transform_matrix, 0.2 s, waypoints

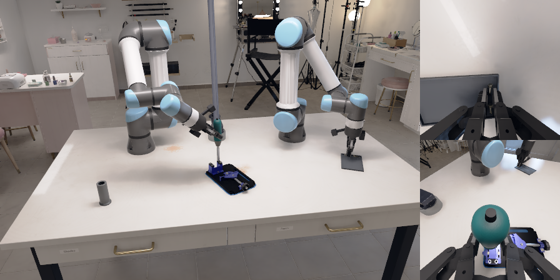R 364 -51 196, -32 68 -66, 91 42 0, 35. L 325 613 30, -9 5 -99, -89 45 10, 9. Camera 1625 -211 785, -89 9 -44, 12 99 -3
right matrix: -0.275 0.906 -0.321 0.364 0.596 0.422 0.683 -0.051 0.754 -0.004 -0.657 0.196; gripper: 0.035
left matrix: -0.455 -0.886 -0.092 0.325 -0.891 0.452 0.050 0.613 -0.002 0.104 -0.995 0.030; gripper: 0.009

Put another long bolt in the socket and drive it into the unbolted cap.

right matrix: -0.276 0.907 -0.319 0.364 0.597 0.422 0.683 -0.051 0.753 -0.002 -0.658 0.195; gripper: 0.025
left matrix: -0.455 -0.887 -0.084 0.325 -0.891 0.453 0.040 0.612 0.002 0.093 -0.996 0.030
